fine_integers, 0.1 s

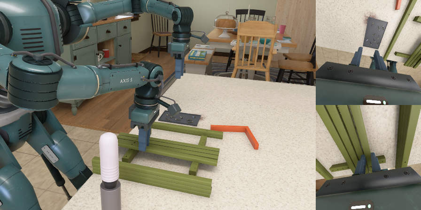R 448 -39 48, -5 1 -100, 2 -100 -1, 17. L 459 306 171, 0 0 -100, 2 -100 0, 34. Base. Camera 698 -715 452, -28 89 -36, 95 31 2
44805,-3861,4810,-31343,-393,832,1663,45912,30551,17077,-31410,-328,46,3419,0,0,0

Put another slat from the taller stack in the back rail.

44921,-3991,4792,-31352,-365,903,7,45945,30569,17068,-31403,-330,48,3419,6,3,1
